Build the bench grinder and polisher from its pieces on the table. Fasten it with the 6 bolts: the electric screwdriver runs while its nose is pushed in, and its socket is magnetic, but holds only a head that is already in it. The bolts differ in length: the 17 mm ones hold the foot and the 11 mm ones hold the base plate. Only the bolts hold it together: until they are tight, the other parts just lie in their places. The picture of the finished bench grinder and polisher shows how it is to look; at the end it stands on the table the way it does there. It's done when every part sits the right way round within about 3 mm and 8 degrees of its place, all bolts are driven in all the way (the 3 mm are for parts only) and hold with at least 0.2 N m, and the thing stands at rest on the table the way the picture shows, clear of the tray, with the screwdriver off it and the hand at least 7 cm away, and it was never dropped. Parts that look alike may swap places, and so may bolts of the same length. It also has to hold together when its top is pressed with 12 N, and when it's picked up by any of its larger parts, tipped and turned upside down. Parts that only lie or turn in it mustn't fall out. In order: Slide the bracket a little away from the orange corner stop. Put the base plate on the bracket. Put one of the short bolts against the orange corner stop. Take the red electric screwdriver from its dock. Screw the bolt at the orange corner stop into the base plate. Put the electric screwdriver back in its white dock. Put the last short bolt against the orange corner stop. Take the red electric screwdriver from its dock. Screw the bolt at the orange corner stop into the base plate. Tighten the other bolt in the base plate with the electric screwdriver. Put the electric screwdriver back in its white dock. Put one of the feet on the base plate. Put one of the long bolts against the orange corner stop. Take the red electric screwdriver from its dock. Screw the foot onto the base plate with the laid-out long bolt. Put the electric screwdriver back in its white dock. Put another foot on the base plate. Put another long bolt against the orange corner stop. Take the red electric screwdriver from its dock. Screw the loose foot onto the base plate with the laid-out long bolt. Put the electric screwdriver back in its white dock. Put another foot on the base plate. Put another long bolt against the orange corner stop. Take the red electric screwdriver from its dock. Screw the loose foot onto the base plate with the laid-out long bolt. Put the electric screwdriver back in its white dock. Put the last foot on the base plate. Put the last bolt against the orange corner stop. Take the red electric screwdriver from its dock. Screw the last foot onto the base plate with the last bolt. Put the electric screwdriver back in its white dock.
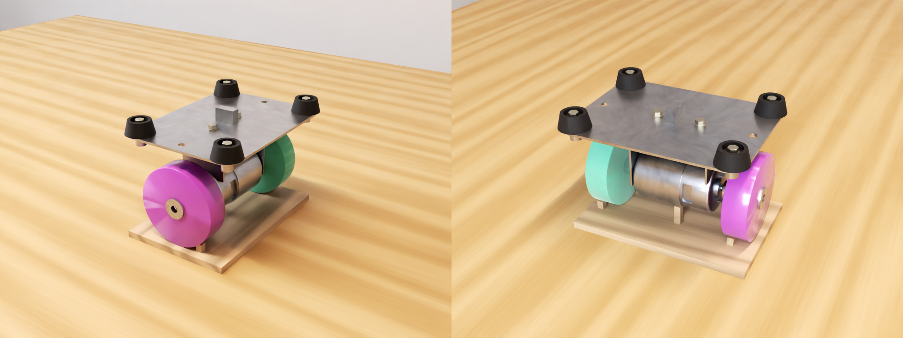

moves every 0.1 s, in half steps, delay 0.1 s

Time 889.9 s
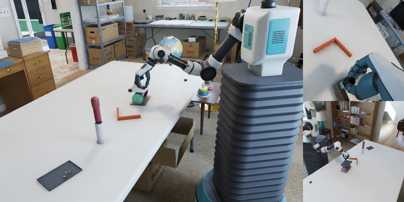C525 R481640594499600500407500463014t514531624i523558625m506561625r490543556l478542551e577619599

R502512498
R502508498
hold
hold
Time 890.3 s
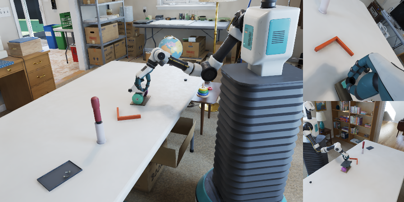C525 R481642594499600500407500463014t514531624i523558625m506561625r490543556l478542551e578619599

hold
hold
Rt501508498
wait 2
Rt500508498
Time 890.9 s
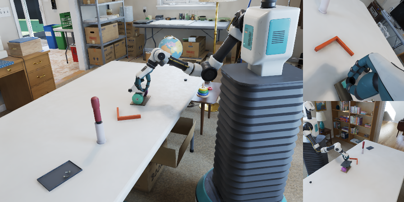C525 R481642594499600500407499463014t515530624i523558625m506561625r490543556l478542551e578619599

Rm500495498
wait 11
R500498498
R499498496
R499500496
R501500496
R502502498
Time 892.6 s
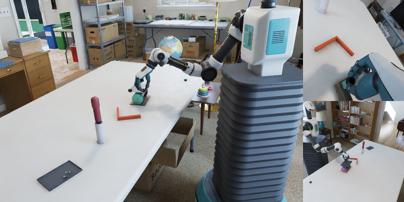C525 R481643593499600500407499463014t515530624i523558625m506561625r490543556l478542551e578619599

R502502498
R502502498
R502502498
R502496498
